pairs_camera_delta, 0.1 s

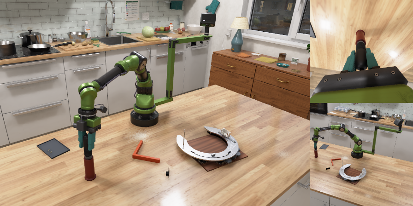R -270 168 1008, -9 96 28, 93 18 -33, 31. Camera 747, 3 -91 -42

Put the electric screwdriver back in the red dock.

position x=+0 y=+0 z=+0 rotation rx=+0.1 ry=+0.1 rz=+0.0 grip=+21
